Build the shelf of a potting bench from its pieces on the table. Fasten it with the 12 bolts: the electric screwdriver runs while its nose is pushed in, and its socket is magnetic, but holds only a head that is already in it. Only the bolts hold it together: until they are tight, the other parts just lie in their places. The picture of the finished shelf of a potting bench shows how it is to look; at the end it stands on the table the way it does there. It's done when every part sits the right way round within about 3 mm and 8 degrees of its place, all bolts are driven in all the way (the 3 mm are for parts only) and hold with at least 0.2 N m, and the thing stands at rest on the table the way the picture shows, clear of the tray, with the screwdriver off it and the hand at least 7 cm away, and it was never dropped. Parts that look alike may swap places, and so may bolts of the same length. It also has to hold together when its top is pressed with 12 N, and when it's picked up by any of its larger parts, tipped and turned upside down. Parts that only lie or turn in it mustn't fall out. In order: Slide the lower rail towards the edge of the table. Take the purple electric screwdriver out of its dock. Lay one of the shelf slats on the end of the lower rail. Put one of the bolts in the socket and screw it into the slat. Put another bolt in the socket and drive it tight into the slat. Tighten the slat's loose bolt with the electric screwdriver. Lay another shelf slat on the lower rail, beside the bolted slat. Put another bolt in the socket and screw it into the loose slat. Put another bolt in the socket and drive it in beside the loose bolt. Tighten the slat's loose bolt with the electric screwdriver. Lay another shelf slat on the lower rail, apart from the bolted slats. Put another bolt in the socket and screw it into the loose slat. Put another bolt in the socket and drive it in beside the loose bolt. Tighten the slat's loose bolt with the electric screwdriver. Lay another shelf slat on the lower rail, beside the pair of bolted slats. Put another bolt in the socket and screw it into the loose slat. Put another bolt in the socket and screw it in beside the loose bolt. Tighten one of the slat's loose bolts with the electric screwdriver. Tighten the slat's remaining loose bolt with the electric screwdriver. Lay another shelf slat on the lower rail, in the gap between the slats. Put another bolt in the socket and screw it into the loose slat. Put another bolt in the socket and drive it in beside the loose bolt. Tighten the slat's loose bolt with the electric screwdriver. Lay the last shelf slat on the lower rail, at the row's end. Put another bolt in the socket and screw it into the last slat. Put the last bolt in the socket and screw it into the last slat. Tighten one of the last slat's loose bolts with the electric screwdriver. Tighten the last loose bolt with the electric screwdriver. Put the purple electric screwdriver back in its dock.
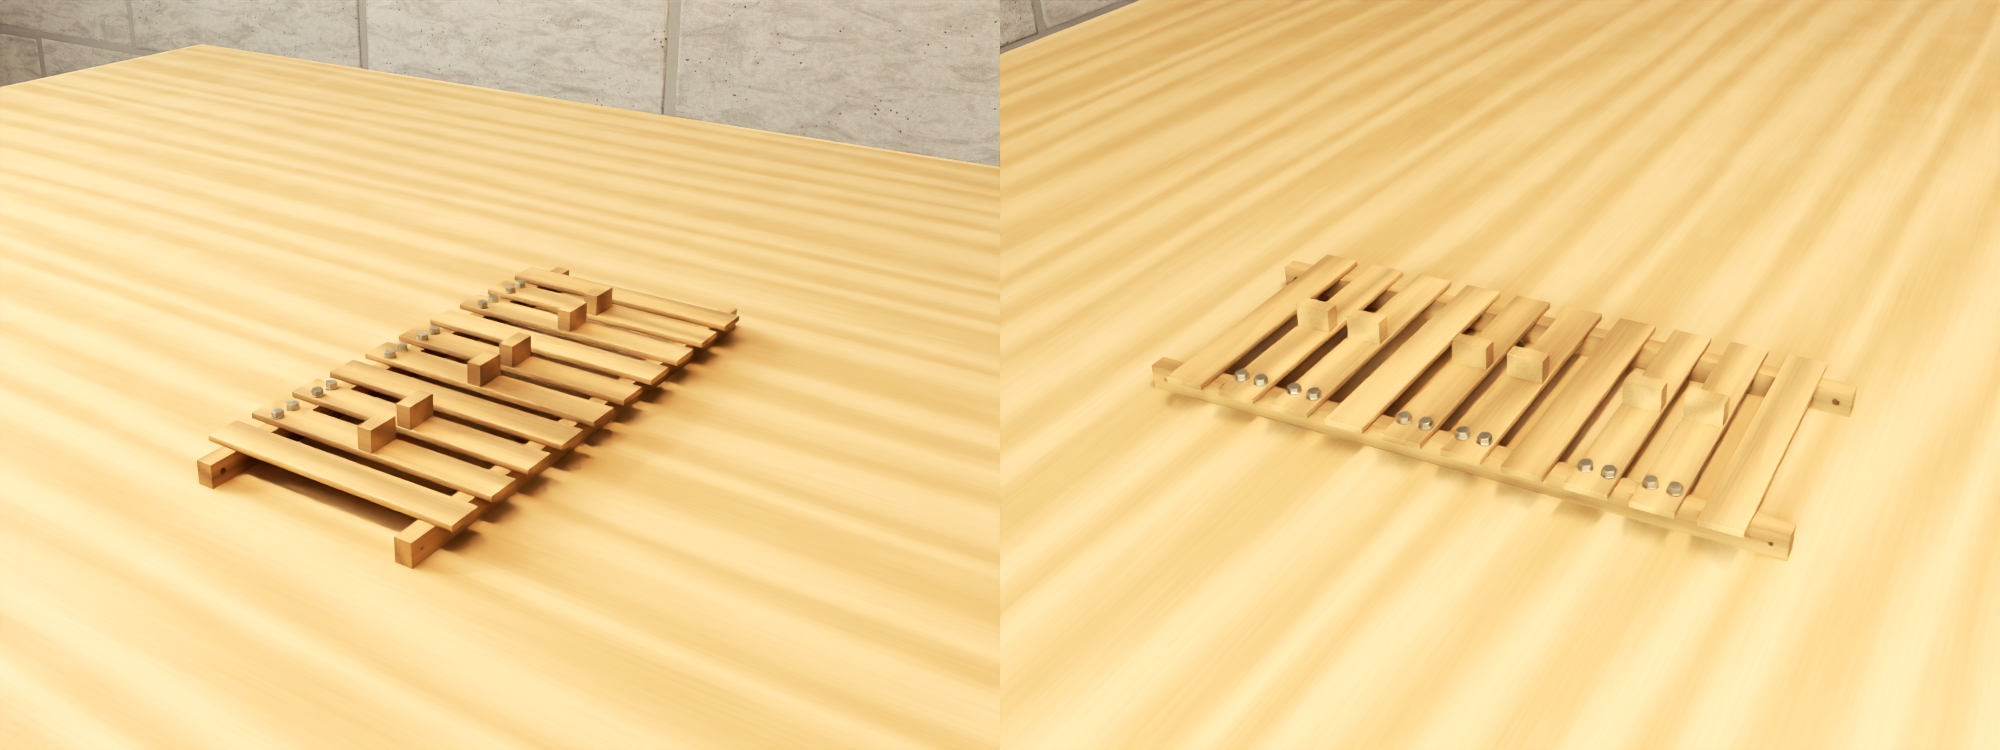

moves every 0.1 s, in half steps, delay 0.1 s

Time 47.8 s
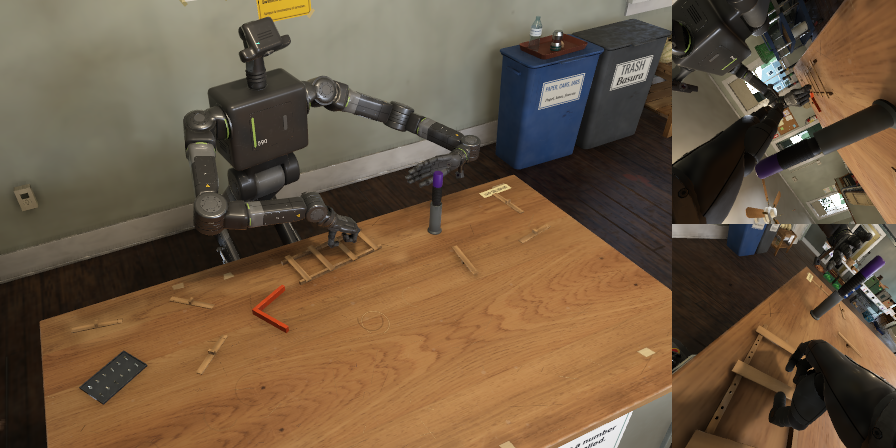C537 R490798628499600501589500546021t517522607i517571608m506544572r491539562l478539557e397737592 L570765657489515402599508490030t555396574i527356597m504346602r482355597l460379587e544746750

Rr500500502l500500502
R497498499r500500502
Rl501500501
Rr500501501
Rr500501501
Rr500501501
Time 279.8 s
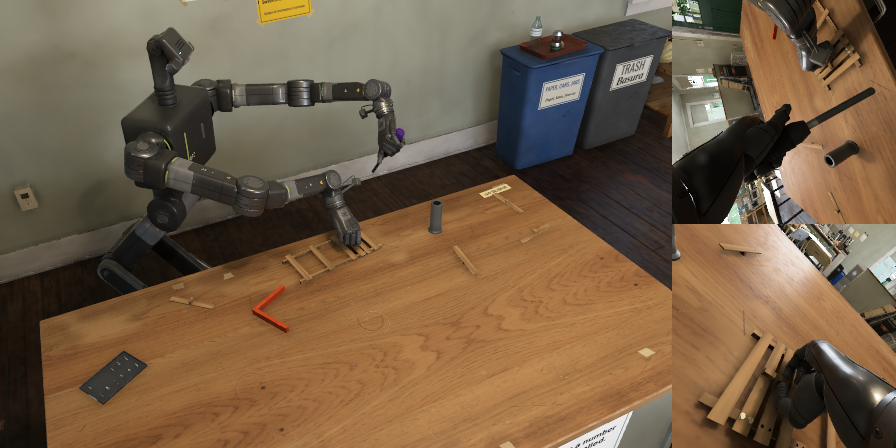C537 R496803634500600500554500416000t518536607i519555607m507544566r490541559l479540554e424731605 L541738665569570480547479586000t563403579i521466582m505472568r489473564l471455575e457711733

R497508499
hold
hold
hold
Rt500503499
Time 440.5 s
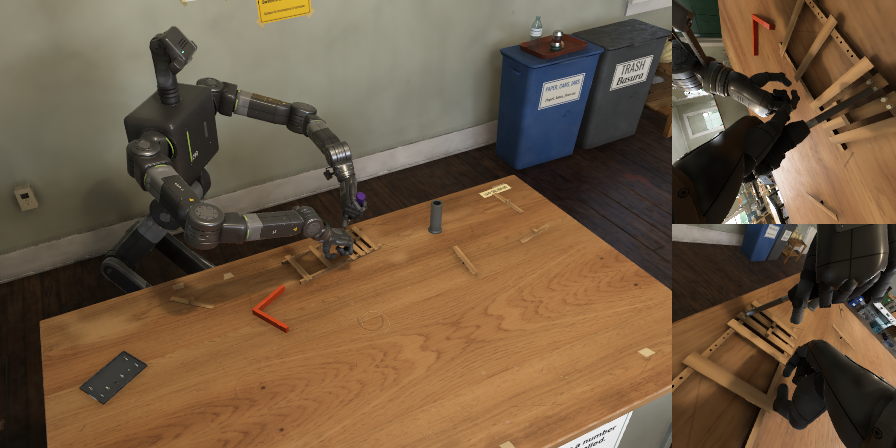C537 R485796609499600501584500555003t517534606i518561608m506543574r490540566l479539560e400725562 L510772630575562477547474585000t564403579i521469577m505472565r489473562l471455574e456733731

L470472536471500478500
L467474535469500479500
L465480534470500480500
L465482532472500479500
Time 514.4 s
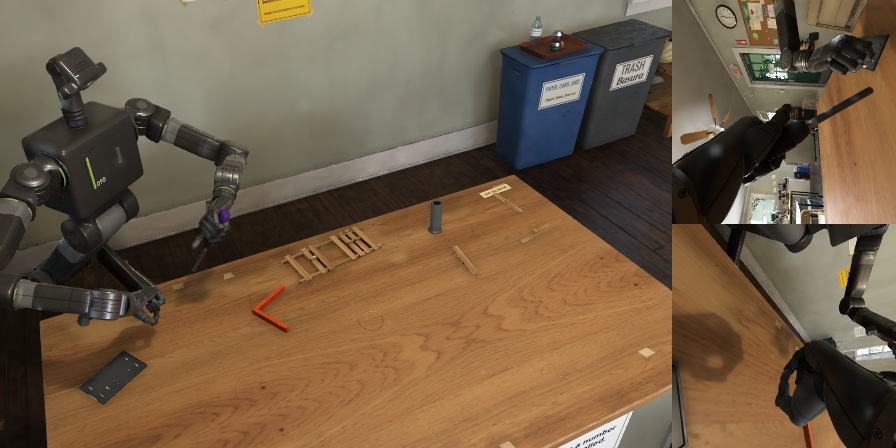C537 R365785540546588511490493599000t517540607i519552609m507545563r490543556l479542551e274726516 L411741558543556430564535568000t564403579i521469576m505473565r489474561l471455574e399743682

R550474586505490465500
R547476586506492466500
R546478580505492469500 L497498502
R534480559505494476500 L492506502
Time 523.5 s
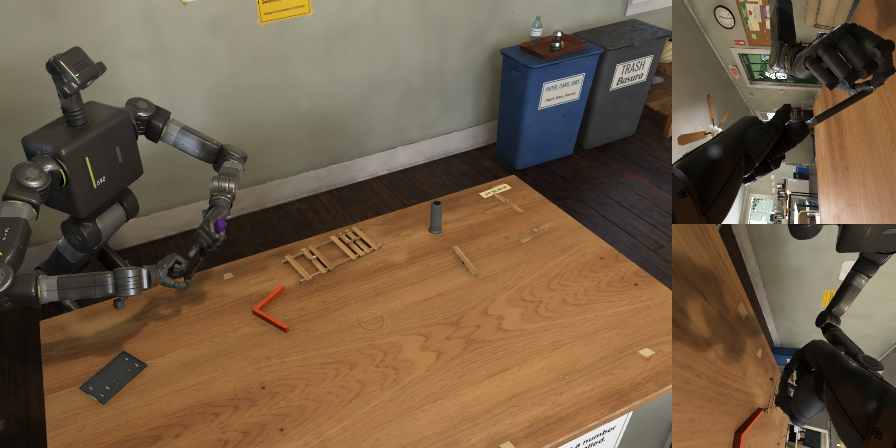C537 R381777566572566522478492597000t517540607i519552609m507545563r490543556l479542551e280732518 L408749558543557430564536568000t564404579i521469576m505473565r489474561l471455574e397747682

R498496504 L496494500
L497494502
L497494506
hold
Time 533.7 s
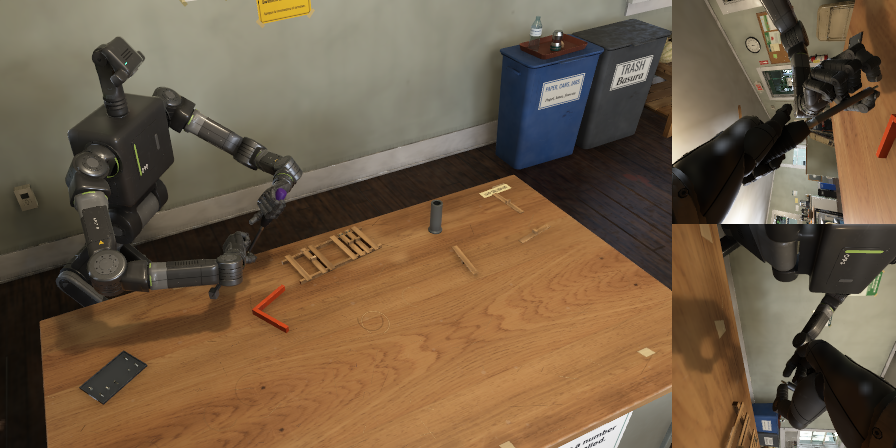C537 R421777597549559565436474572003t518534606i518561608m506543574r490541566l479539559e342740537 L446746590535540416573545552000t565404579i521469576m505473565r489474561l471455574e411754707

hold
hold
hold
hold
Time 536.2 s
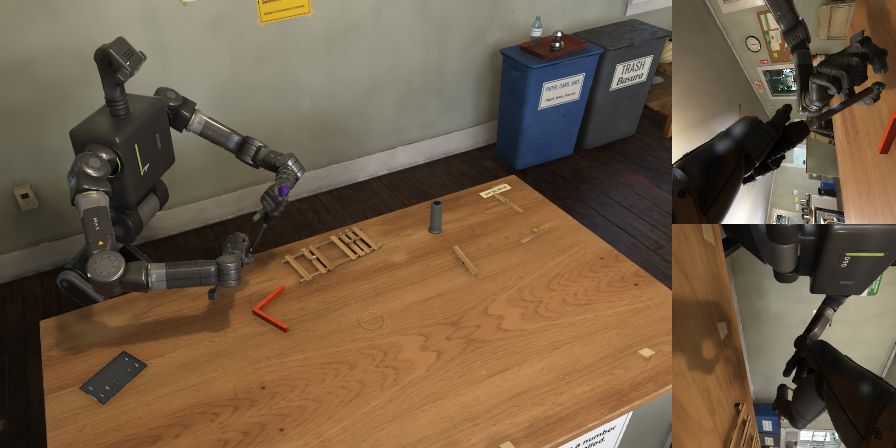C537 R419778596549559565436474572003t518534606i518561608m506543574r490541566l479539559e340740536 L448744591536541416573544553000t565404579i521469576m505473565r489474561l471455574e412753707

R507490484497522515500 L523458544511480482500
R520504498498528520500 L526460552513476479500
R527512503498532524500 L528472556514474476500
R528514505498534524500 L530486556514474476500
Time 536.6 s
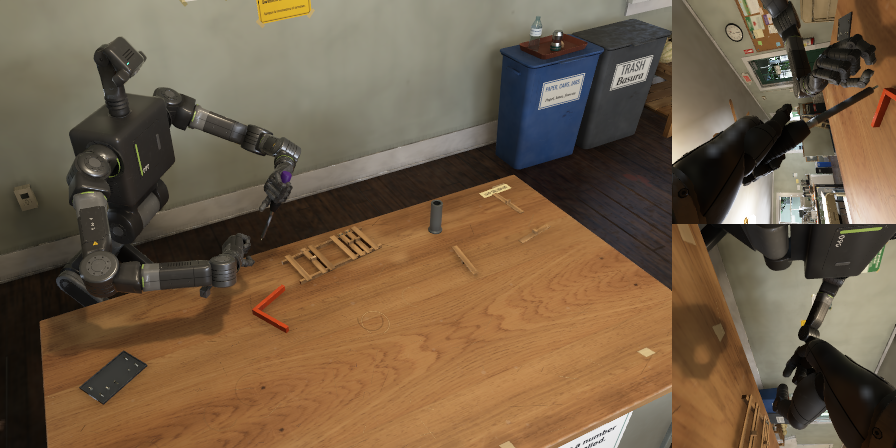C537 R421777593551565556451469581003t518534606i518561608m506543574r490541566l479539559e337740535 L453737600552541425570531565000t565404579i521469576m505473565r489474561l471455574e416746717

R527512503497534523500 L530502556514474476500
R527512503497534523500 L530514559514474476500
R530510504497534523500 L530532559514474476500
R533508504497534523500 L531548558514474476500
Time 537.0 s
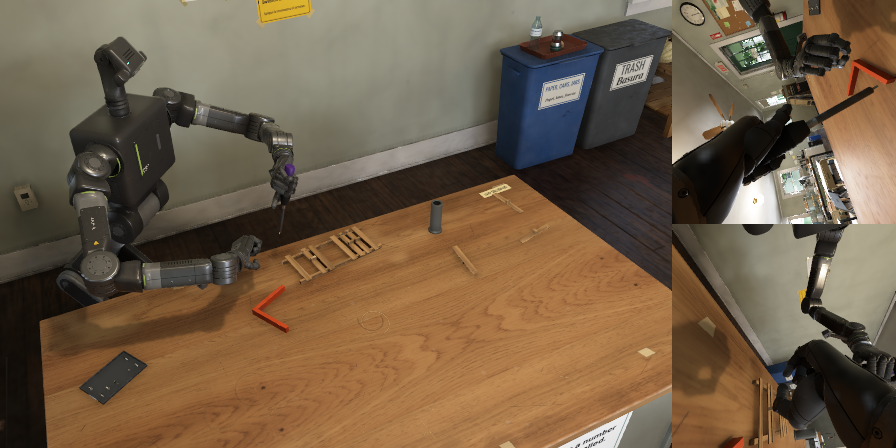C537 R427781593551575543476464590003t518534606i518561608m506543574r490541566l479539559e337739535 L461738611571536439560513579000t565404579i521469576m505473565r489474561l471455574e418740729

R535510505495534524500 L530566556515472478500
R534510503495534524500 L527572551513474479500
R533512504497534523500 L519570540512482484500
R532512503497534523500 L512558528507490489500
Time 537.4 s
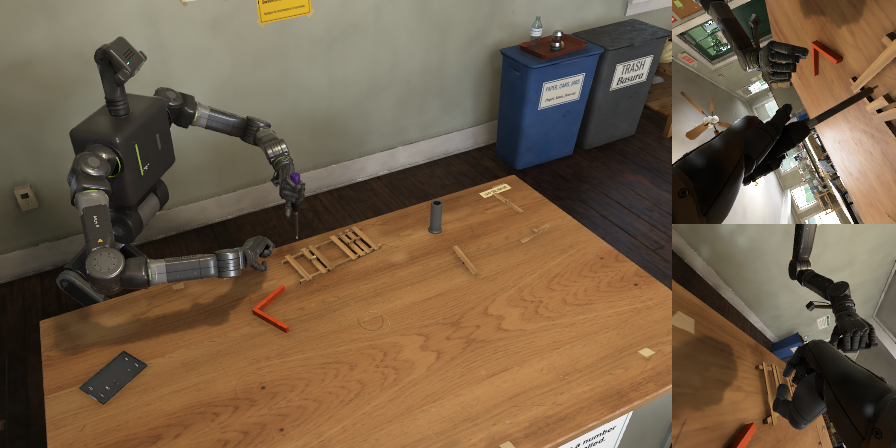C537 R434784593546584530503465594003t518534606i518561608m506543574r490541566l479539559e340738535 L467752622585529456547498588000t565404579i521469576m505473565r489474561l471455574e413747735

R531512501497534523500 L506546515504494495500
R530512499497534523500e530474504 L503536505
R531512501497534523500 L500520500
R531510501497534523500
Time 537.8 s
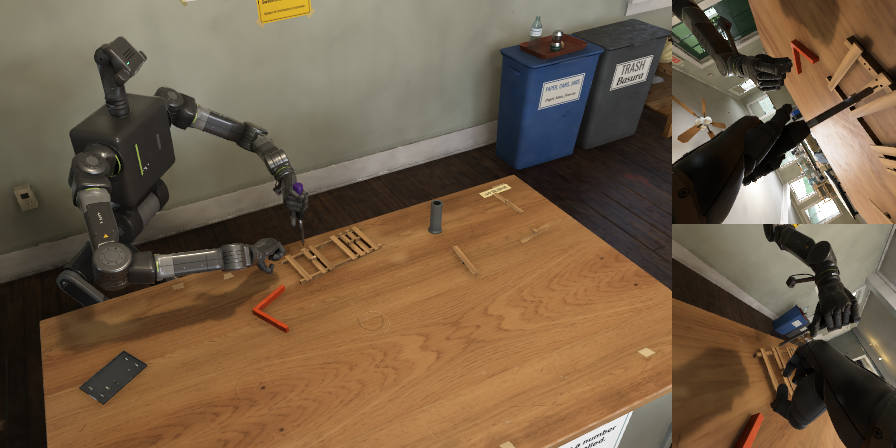C537 R440787592537591519530469590003t518534606i518561608m506543574r490541566l479539559e345735536 L469761625587527460543494590000t565404579i521469576m505473565r489474561l471455574e408754736

R532512503496534525500
R532512503495534524500
R533512504495534524500
R533514502497534523500
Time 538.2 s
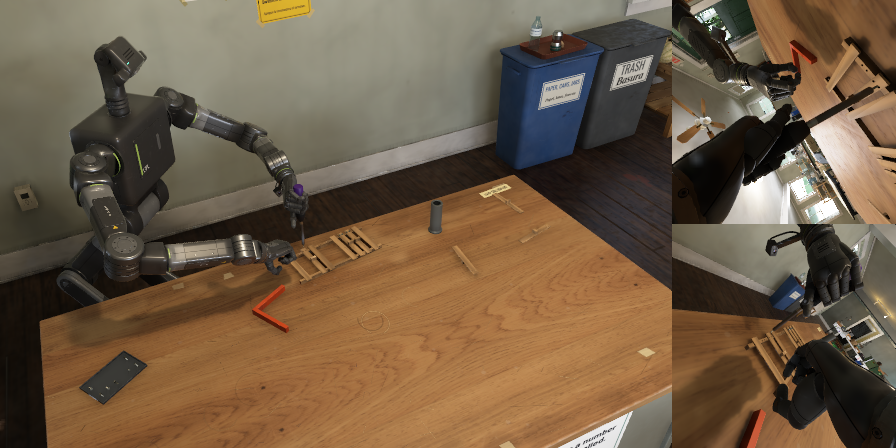C537 R446790592525596509554479581003t518534606i518561608m506543574r490541566l479539559e353729538 L469761624587527460543494590000t565404579i521469576m505473565r489474561l471455574e408754736

R534514503497534523500
R536514502497534523500e553472532
R535512501497534523500
R531512498497532523500 L497496502
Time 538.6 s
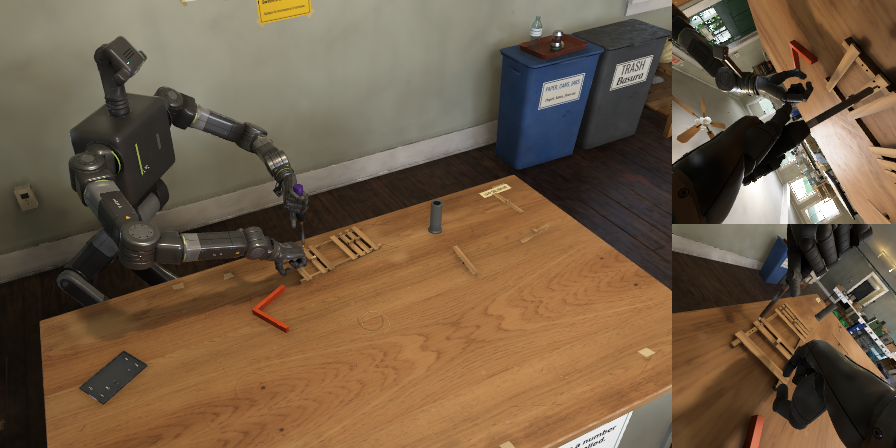C537 R452794592510599503574490567003t518534606i518561608m506543574r490541566l479539559e362724543 L469761624587527460543494590000t565404579i521469576m505473565r489474561l471455574e408754736

R522510499498524517500
R513504499497516511500
R504500500
hold
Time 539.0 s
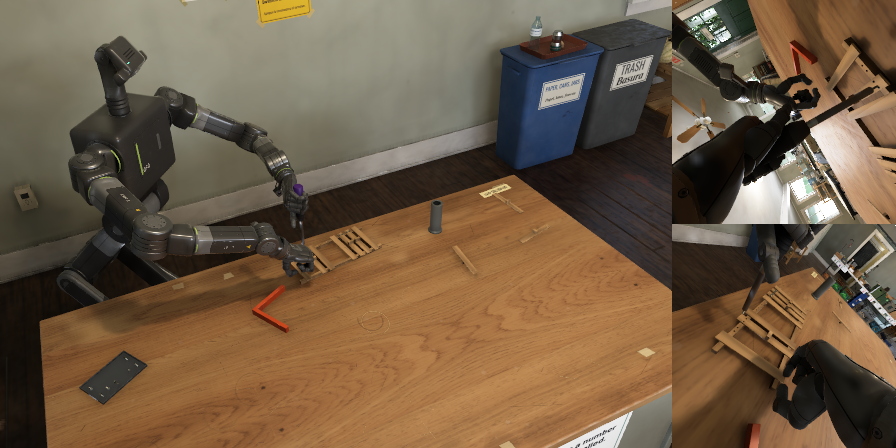C537 R456796591499600501584500555003t518534606i518561608m506543574r490541566l479539559e369721548 L469761625587527460543494590000t565404579i521469576m505473565r489474561l471455574e408754736

hold
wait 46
L498496497
L498498489
L497498483
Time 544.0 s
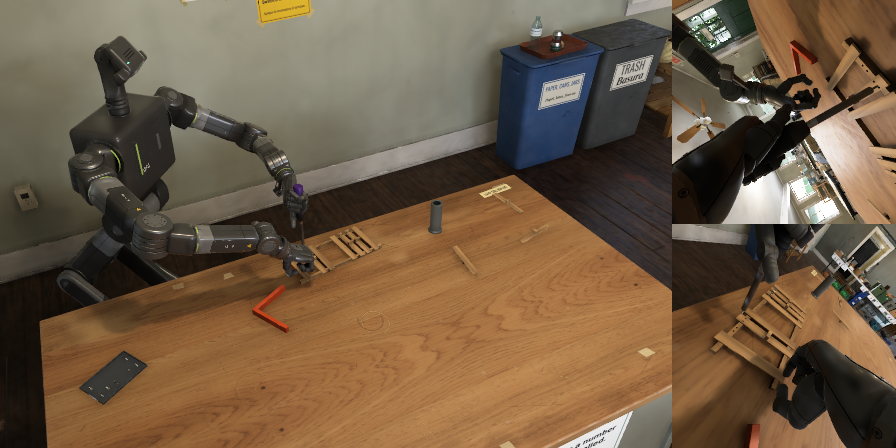C537 R456796591500600501584500555003t518534606i518561608m506543574r490541566l479539559e370721549 L469761624587527460543494590000t565404579i521469576m505473565r489474561l471455574e408754736

L498498480
L498498485
hold
hold
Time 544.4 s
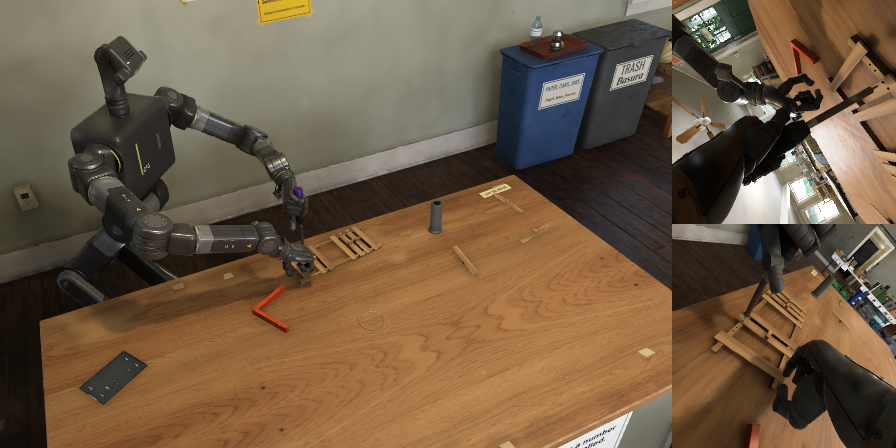C537 R456796591500600501584500555003t518534606i518561608m506543574r490541566l479539559e370721549 L469762621587527460543494590000t565404579i521469576m505473565r489474561l471455574e408755732

hold
hold
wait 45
L495502503
L493506504
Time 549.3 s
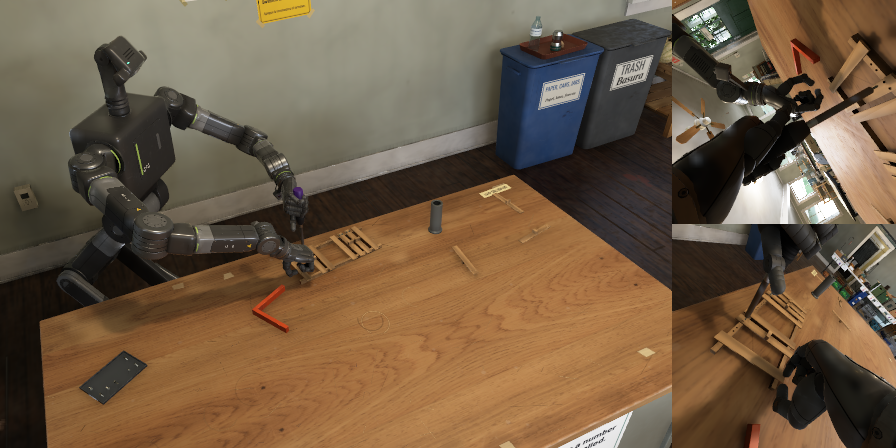C537 R456796591500600501584500555003t518534606i518561608m506543574r490541566l479539559e370721549 L469762621587527460543494590000t565404579i521469576m505473565r489474561l471455574e408755732

L495506503
L496502500
L497502499
L497502502
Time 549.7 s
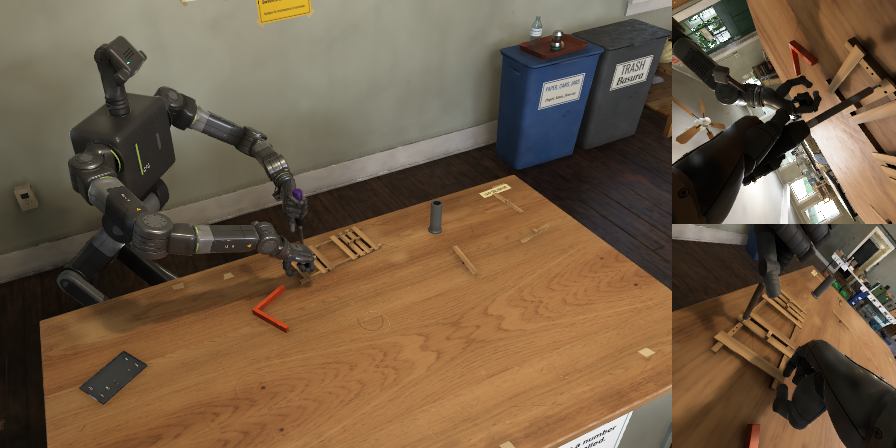C537 R456796591500600501584500555003t518534606i518561608m506543574r490541566l479539559e370721549 L468763621587527460543494590000t565404579i521469576m505473565r489474561l471455574e408756732

Le504494502
hold
hold
hold
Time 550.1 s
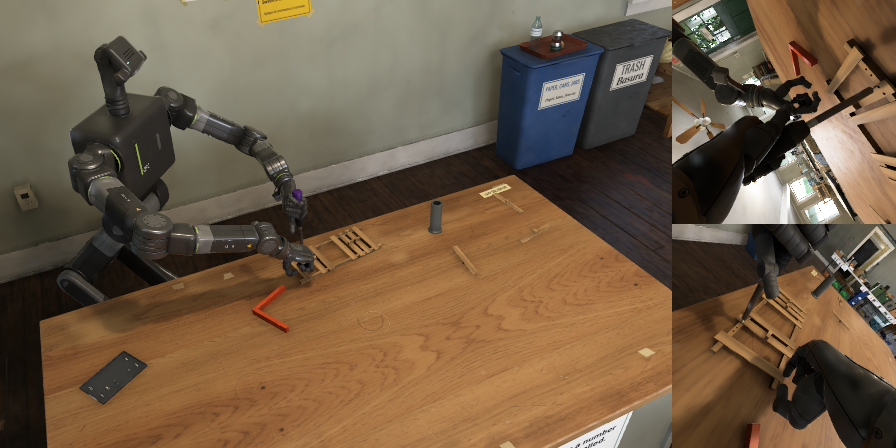C537 R456796591500600501584500555003t518534606i518561608m506543574r490541566l479539559e370721549 L468764621587527460543494590000t564404579i521469576m505473565r489474561l471455574e408756733

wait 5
L497496499
hold
L500496500
hold
L502498503
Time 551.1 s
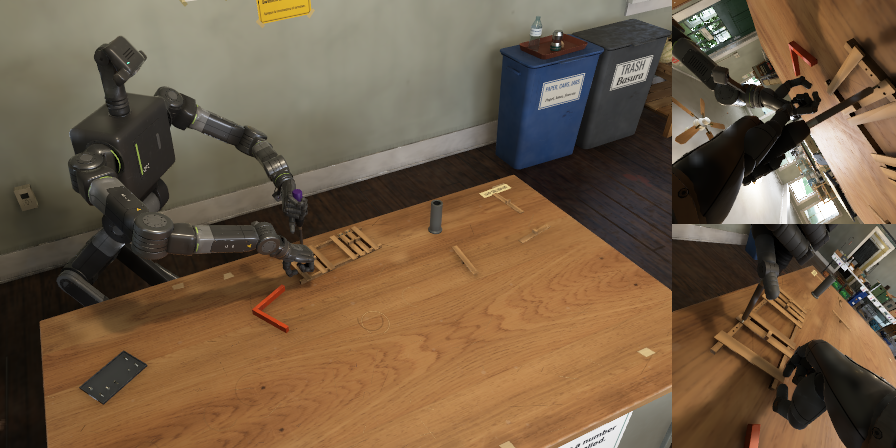C537 R456796591500600501584500555003t518534606i518561608m506543574r490541566l479539559e370721549 L468764621587527460543494590000t564404579i521469576m505473565r489474561l471455574e408756732

hold
hold
hold
L496500500
hold
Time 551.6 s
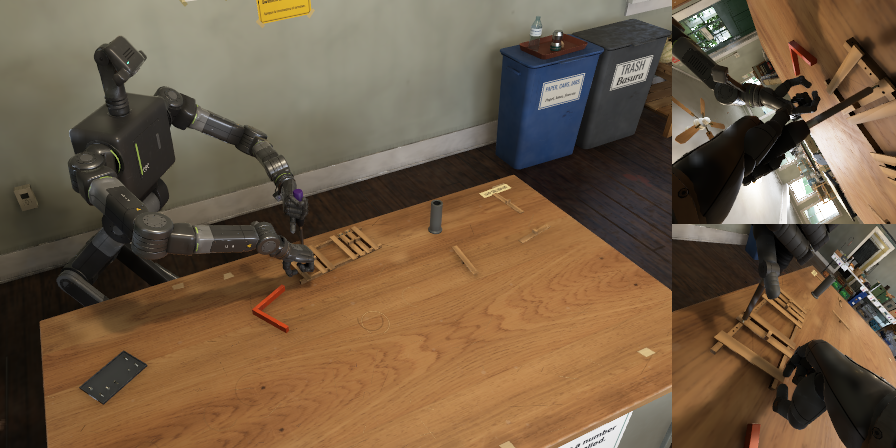C537 R456796591500600501584500555003t518534606i518561608m506543574r490541566l479539559e370721549 L469764621587527460543494590000t564404579i521469576m505473565r489474561l471455574e408755733

hold
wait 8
L497498499
hold
L498496501
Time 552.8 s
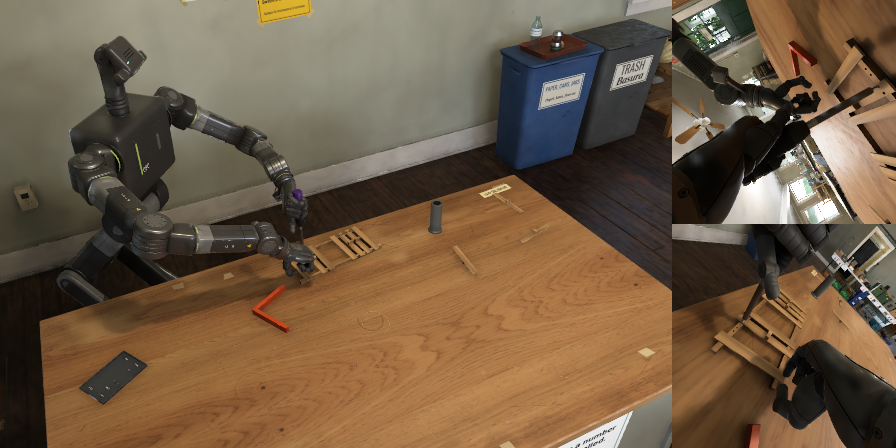C537 R456796591500600501584500555003t518534606i518561608m506543574r490541566l479539559e370721549 L468764621587527460543494590000t564404579i521469576m505473565r489474561l471455574e408756732

L499496505
L500496507
hold
hold
L498496501
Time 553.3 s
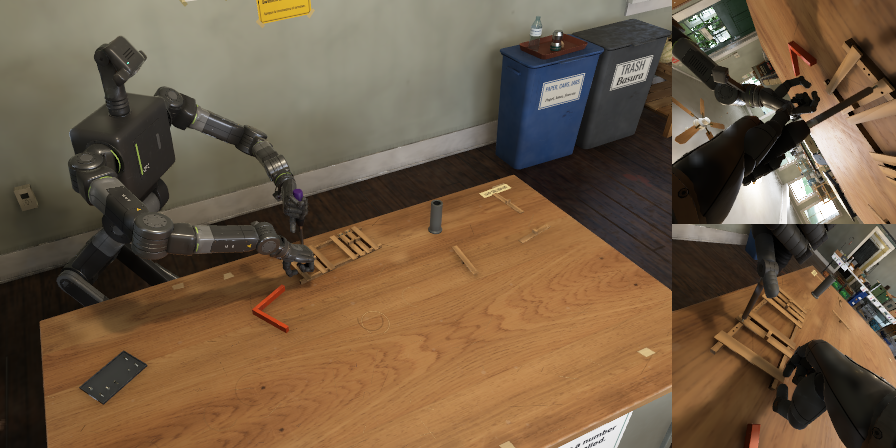C537 R456796591500600501584500555003t518534606i518561608m506543574r490541566l479539559e370721549 L469764621587527460543494590000t564404579i521469576m505473565r489474561l471455574e408756733

L497498499
hold
hold
hold
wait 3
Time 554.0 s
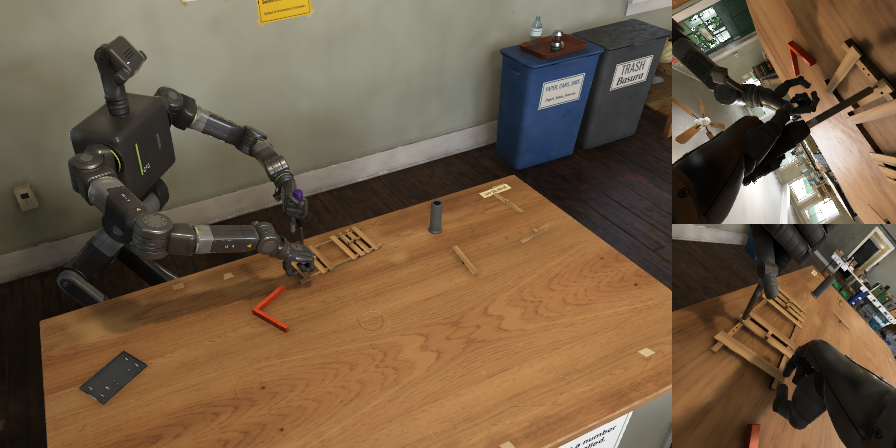C537 R456796591500600501584500555003t518534606i518561608m506543574r490541566l479539559e370721549 L469764621587527460543494590000t564404579i521469576m505473565r489474561l471455574e408756733

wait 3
L497498499
L496498498
L497500499
L498502501
L499504503
L500504500
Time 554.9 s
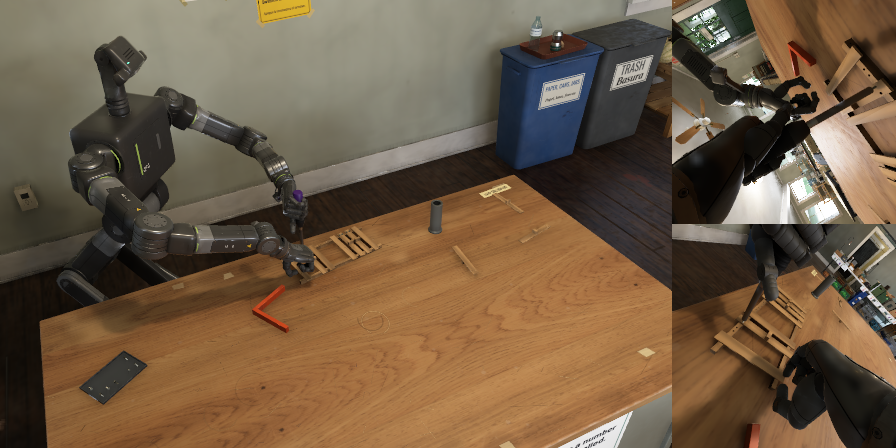C537 R456796591500600501584500555003t518534606i518561608m506543574r490541566l479539559e370721549 L469764621587527460543494590000t564404579i521469576m505473565r489474561l471455574e407756732

hold
hold
hold
hold
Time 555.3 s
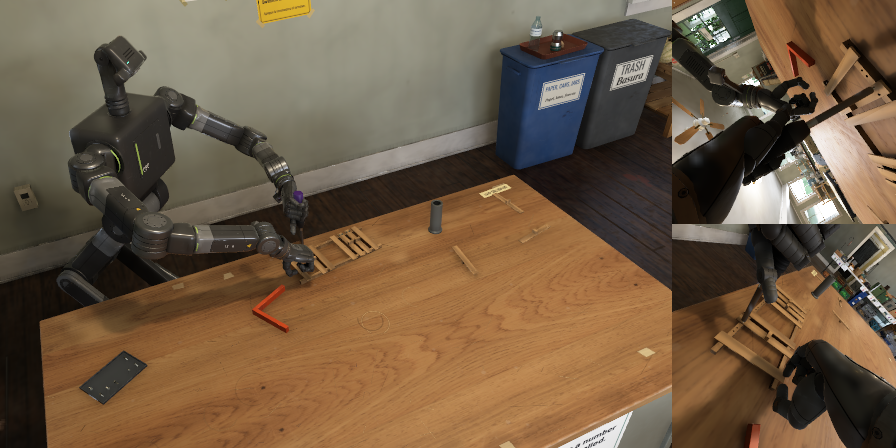C537 R456796591500600501584500555003t518534606i518561608m506543574r490541566l479539559e370721549 L469765621587528460544494590000t564404579i521469576m505473564r489474561l471455574e408756732

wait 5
L499498498
hold
L501498502
L500498504
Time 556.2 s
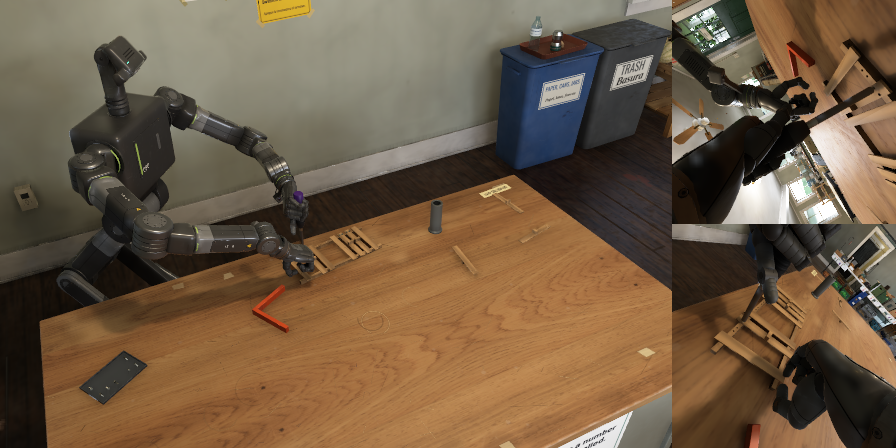C537 R456796591500600501584500555003t518534606i518561608m506543574r490541566l479539559e370721549 L469765621587528460544494590000t564404579i521470576m505473564r489474561l471455574e408756732

L499498505
L496498505
L495496503
L493496500
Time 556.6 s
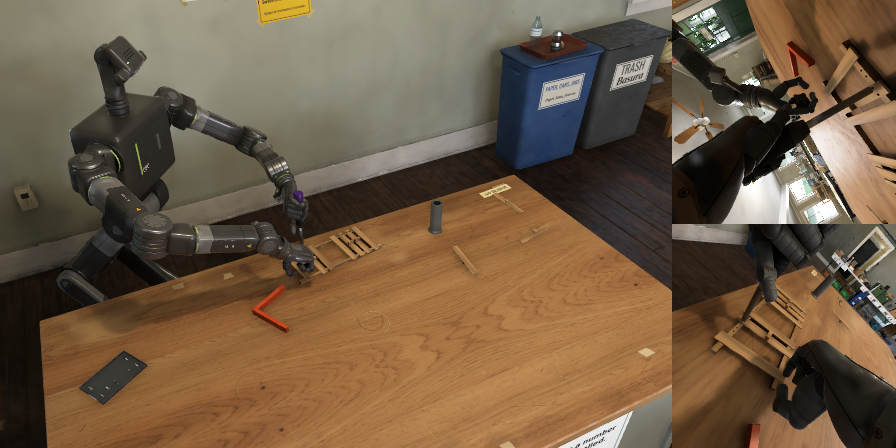C537 R456796591500600501584500555003t518534606i518561608m506543574r490541566l479539559e370721549 L469765621587528460543494590000t564404579i521469576m505473564r489474561l471455574e408756732

L494498497
L496498498
L501498497
L502498499
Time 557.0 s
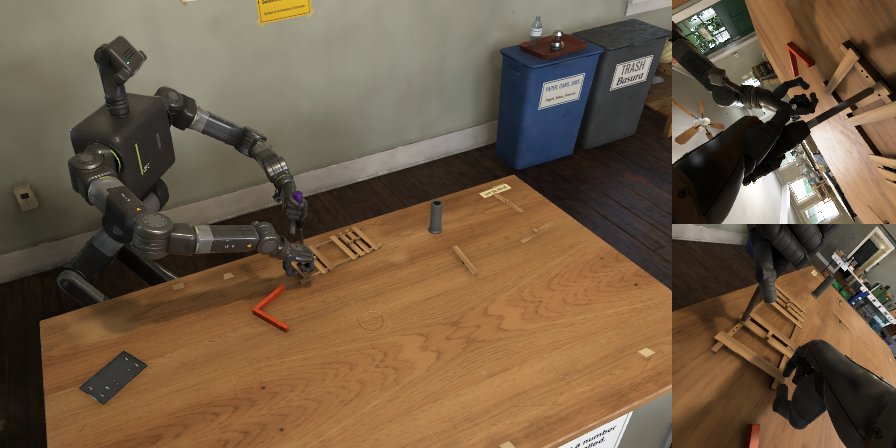C537 R456796591500600501584500555003t518534606i518561608m506543574r490541566l479539559e370721549 L468765621587527460543494590000t565404579i521470576m505473564r489474561l471455574e407757732

L504496502
L501496506
L499496505
L496496505
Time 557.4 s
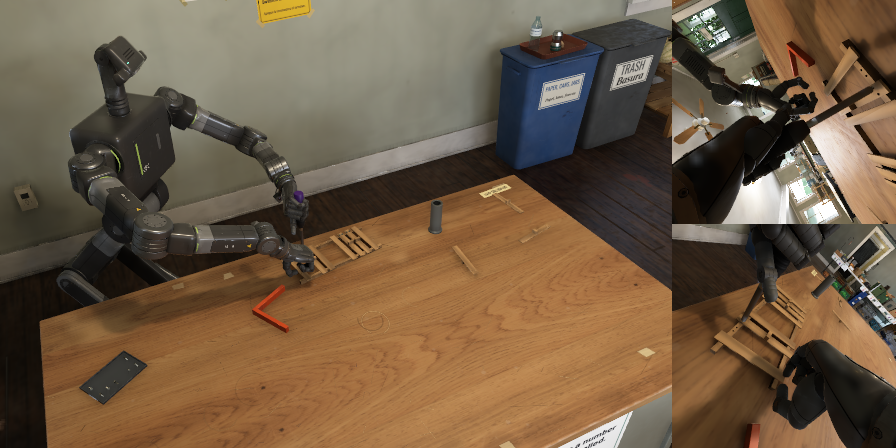C537 R456796591500600501584500555003t518534606i518561608m506543574r490541566l479539559e370721549 L469765621587528460544494590000t564404579i521469576m505473564r489474561l471455574e408756732

L492496502e500498504
L494498501
L497498499
L501500497
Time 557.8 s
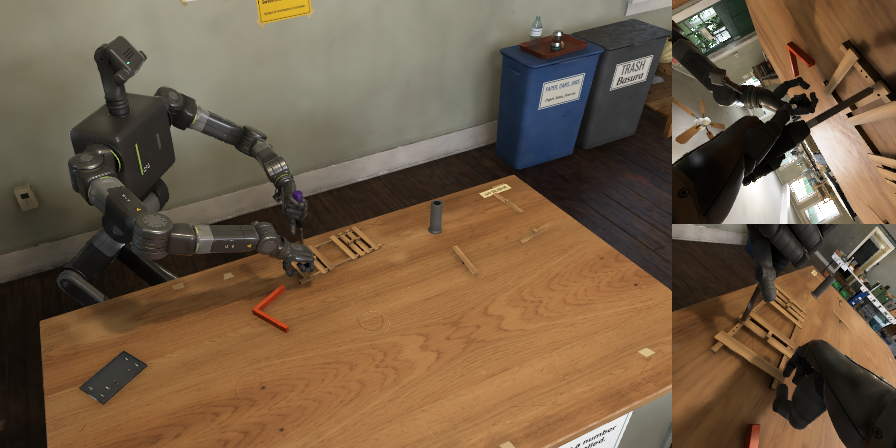C537 R456796591500600501584500555003t518534606i518561608m506543574r490541566l479539559e370721549 L468765621587527460543494590000t564404579i521469576m505473564r489474561l471455574e407756733

L501502497
L501506497
L500508500
L500508500
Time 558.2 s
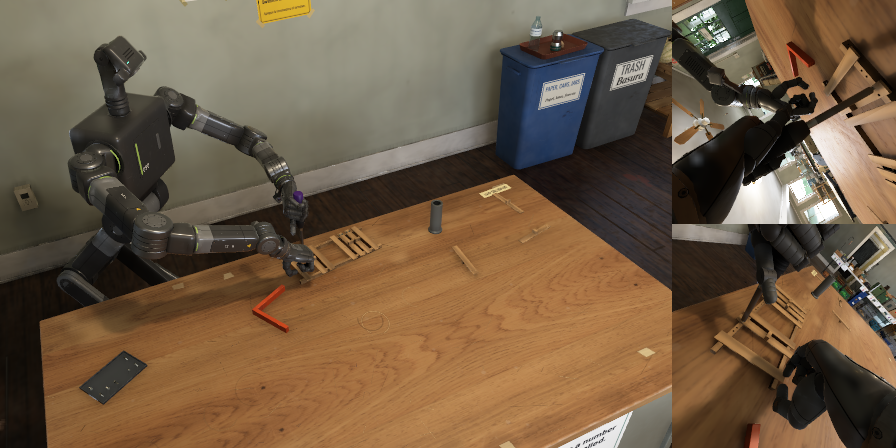C537 R456796591500600501584500555003t518534606i518561608m506543574r490541566l479539559e370721549 L469765621587528460544494590000t564404579i521470576m505473564r489474561l471455574e408756732

L501508502
hold
hold
L498506501
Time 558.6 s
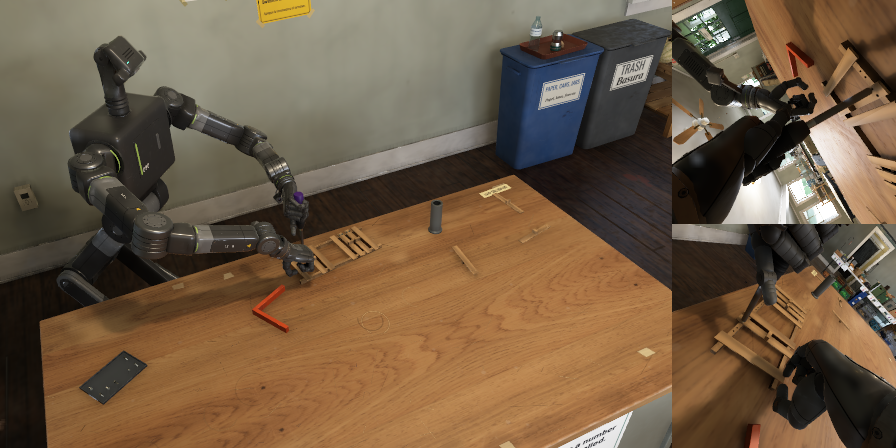C537 R456796591500600501584500555003t518534606i518561608m506543574r490541566l479539559e370721549 L469766621587528460544494590000t564404579i521470576m505473564r489474561l471455574e408756732

hold
hold
hold
hold
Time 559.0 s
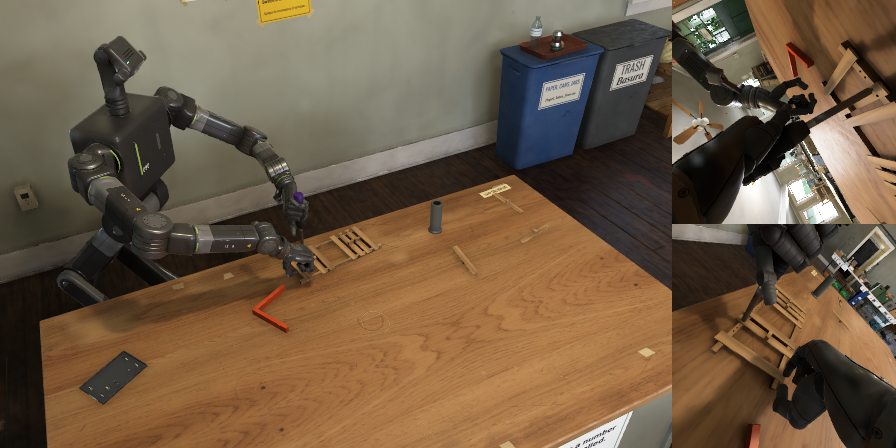C537 R456796591500600501584500555003t518534606i518561608m506543574r490541566l479539559e370721549 L469766621587528460544494590000t564404579i521470576m505473564r489474561l471455574e408756732

hold
L498504501
L498500504
L498498504
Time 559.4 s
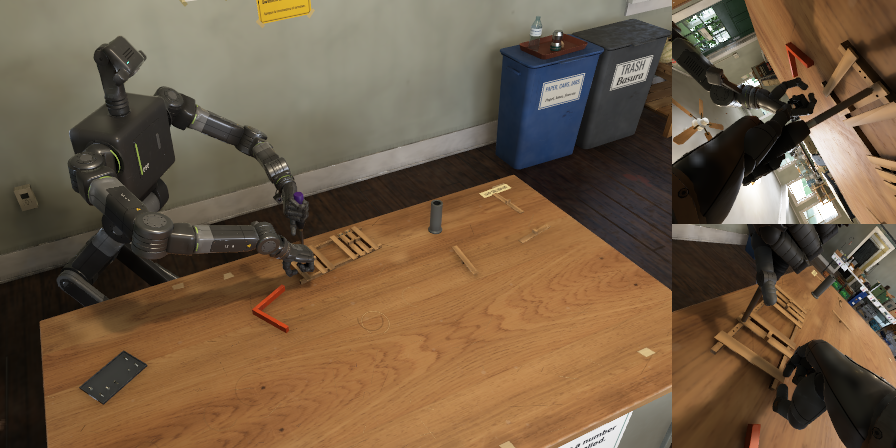C537 R456796592500600501584500555003t518534606i518561608m506543574r490541566l479539559e370721549 L469766621587528460544494590000t564404579i521470576m505473564r489474561l471455574e408756732

L498498504
hold
L498500501
L498500501
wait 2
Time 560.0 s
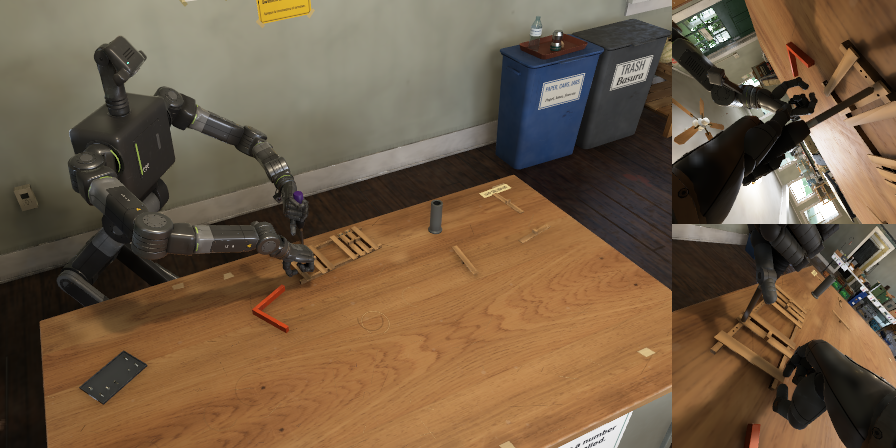C537 R456796591500600501584500555003t518534606i518561608m506543574r490541566l479539559e370721549 L469765621587528460544494590000t564404579i521470576m505473564r489474561l471455574e408756732

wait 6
L501500502498500504500
L506500503498500508500
L517502506497500515500
L526506506497500523500
L535510505496500530500e533448497
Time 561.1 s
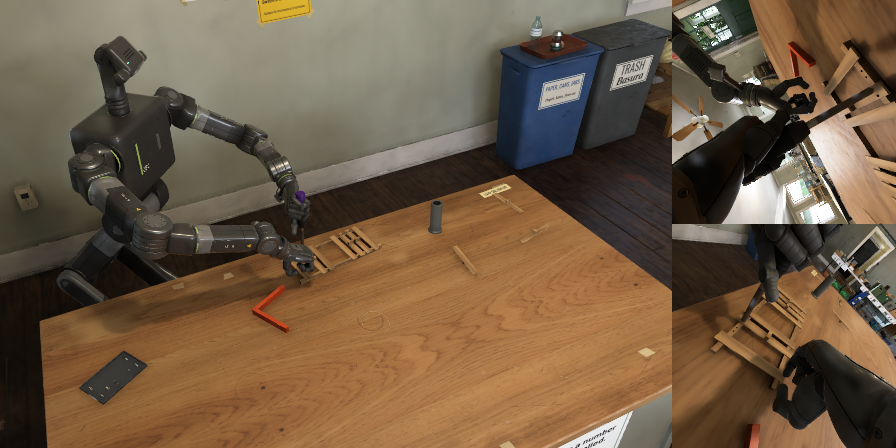C537 R456796591500600501584500555003t518534606i518561608m506543574r490541566l479539559e370721549 L470766621586532459544497590000t564404579i521470576m505473564r489474561l471455574e409754733

L541514504495500535500
L545518506496500537500
L543520507496498537500
L539520507497500534500
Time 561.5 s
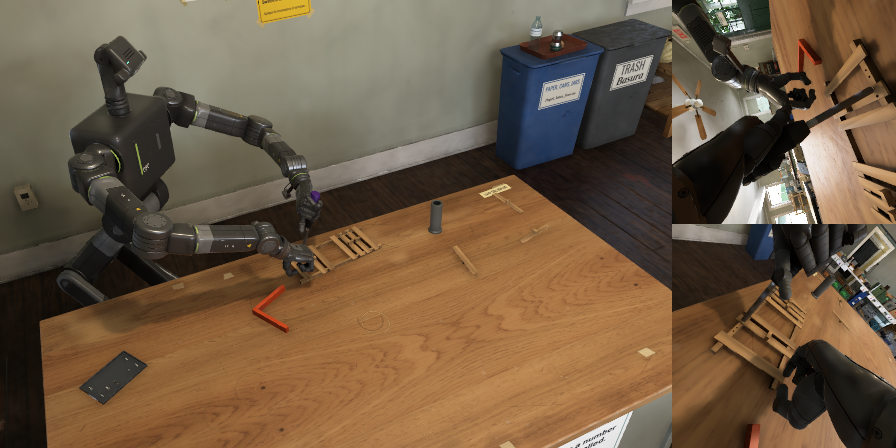C537 R456796591500600500584500555003t518534606i518561608m506543574r490541566l479539559e370721549 L478770622577549458543509590000t564404579i521470576m505473564r489474561l471455574e415744731

L533520509495500531500
L525516507496500525500
L516510504498500517500
L507496500499500510500
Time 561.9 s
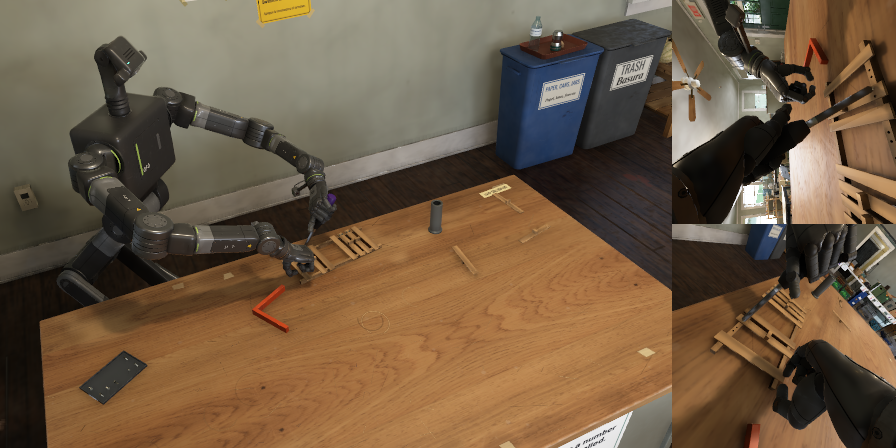C537 R456796591500600501584500555003t518534606i518561608m506543574r490541566l479539559e370721549 L485775623564563457540520590000t564403579i521469576m505473564r489474561l471455574e416744725

L500484500
L497468499500500500500
L497460499
L497458499
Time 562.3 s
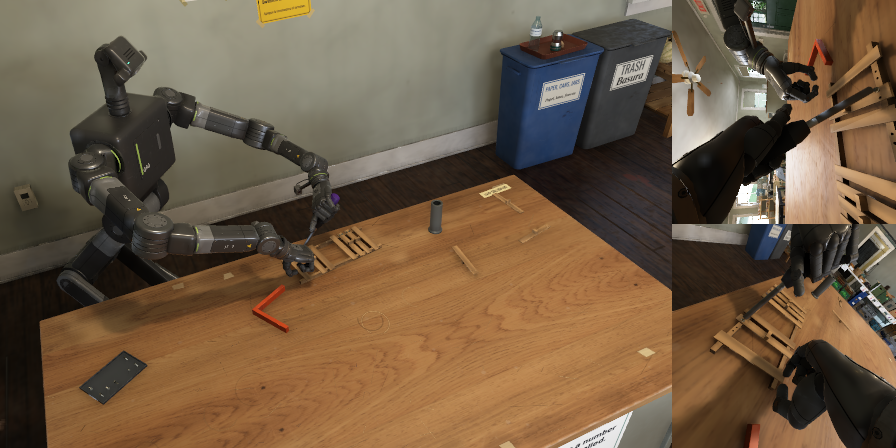C537 R456796591500600501584500555003t518534606i518561608m506543574r490541566l479539559e370721549 L485774623562566457539522589000t564404579i521469576m505473564r489474561l471455574e417743724

L497464499
L497476502
L498486501
hold
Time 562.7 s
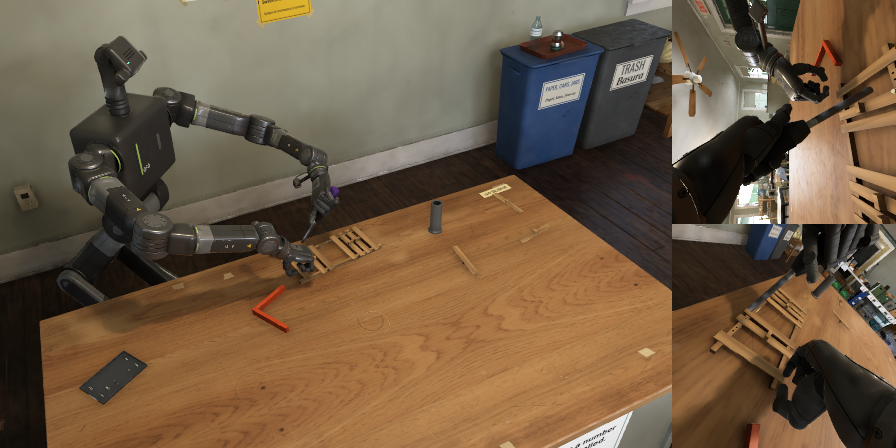C537 R456796591500600501584500555003t518534606i518561608m506543574r490541566l479539559e370721549 L485767623562566457539522589000t564404579i521469576m505473564r489474561l471455574e418740725

hold
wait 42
R494498497 L493492500
R481498490500498500500 L483486491498502501500
R461498476500494500500 L467474480496504500500
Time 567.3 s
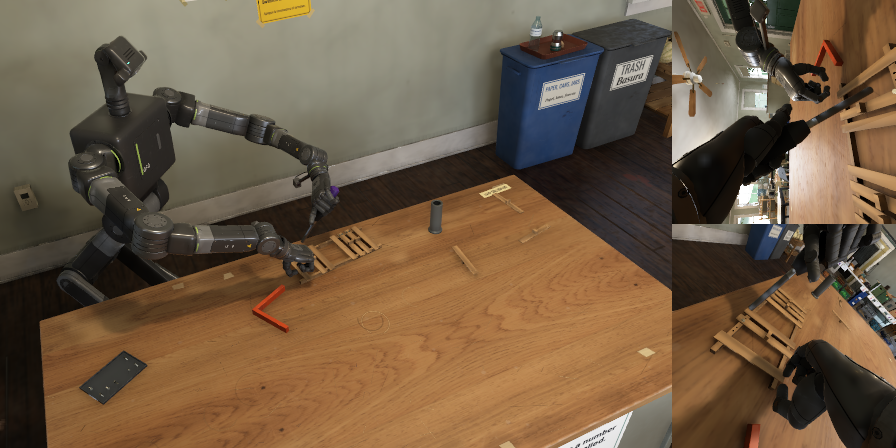C537 R456796591500600501584500555003t518534606i518561608m506543574r490541566l479539559e370721548 L485767623562566457539522589000t564404579i521469576m505473564r489474561l471455574e418740725

R437498460500488500500 L448458463493506500500
R421500444500486500500 L436446449491506501500
R414502436500484500500e426500448 L427442443491508501500
R416502435500484500500 L427442443490508499500e511478487
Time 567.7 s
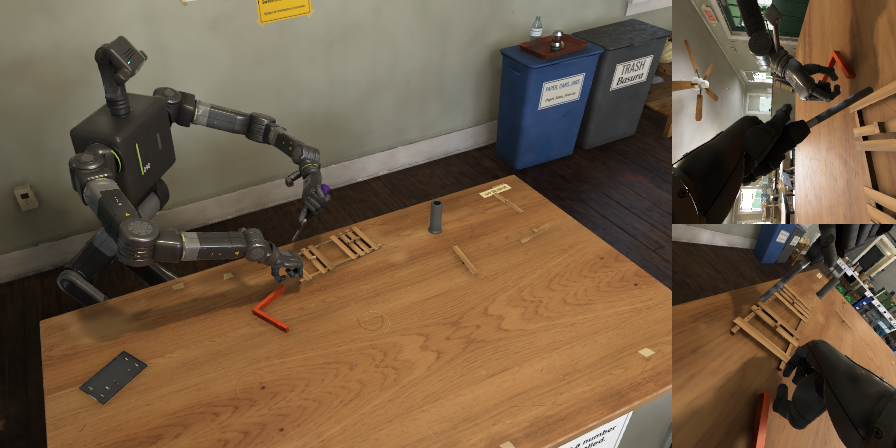C537 R446796584500600500580500560003t518534606i518561608m506543574r490541566l479539559e360721541 L477760616560564452542526587000t564404579i521469576m505473564r489474561l471455574e419738725

R415502438500484500500 L430444443490508499500
R414502439501482502500 L432438442488508500500
R412506440501482502500 L431440445489508502500
R416504440501484502500 L438444453491508501500
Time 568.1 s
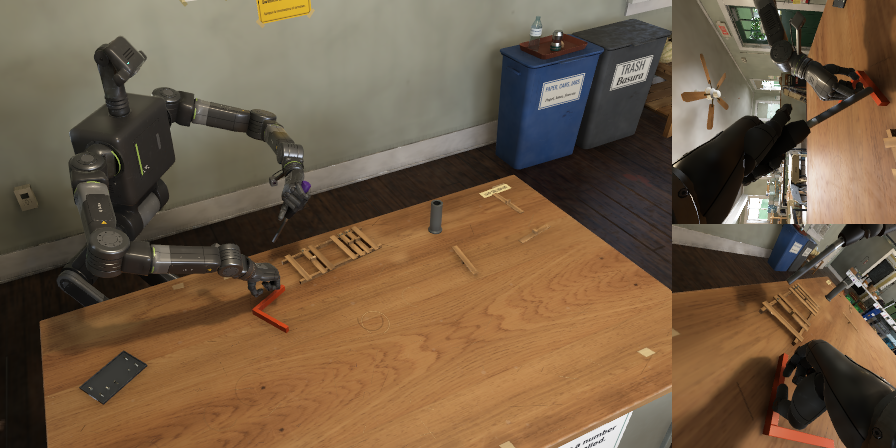C537 R429797571500600500573500569003t518534606i518561608m506543574r490541566l479539559e344721532 L463749604558560445547531583000t564404579i521469576m505473564r489474561l471455574e421734722

R419502441500484500500 L452458465493506500500
R419500441500484500500 L470472480496504500500
R417502437500482500500 L484484493
R418502434501484502500e438486490
